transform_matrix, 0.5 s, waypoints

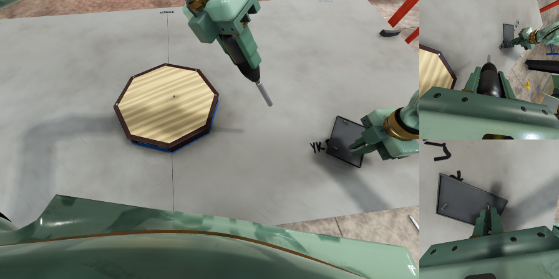R 412 -374 32, 0 0 -100, -97 -24 0, 10. L 456 -19 256, 0 -57 -82, -61 -65 45, 36. Base. Camera 173 8 485, 43 6 -90, 14 -99 0
right matrix: 0.235 -0.972 0.000 0.412 -0.972 -0.235 -0.003 -0.374 0.003 0.001 -1.000 0.032; gripper: 0.010
left matrix: 0.789 -0.614 -0.005 0.456 -0.506 -0.646 -0.571 -0.019 0.347 0.453 -0.821 0.256; gripper: 0.036
base: 0.000 0.000 0.000

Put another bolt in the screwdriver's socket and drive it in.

right matrix: 0.235 -0.972 0.001 0.412 -0.972 -0.235 -0.004 -0.374 0.004 0.000 -1.000 0.015
left matrix: 0.789 -0.614 -0.005 0.456 -0.506 -0.646 -0.572 -0.019 0.348 0.454 -0.820 0.257; gripper: 0.014
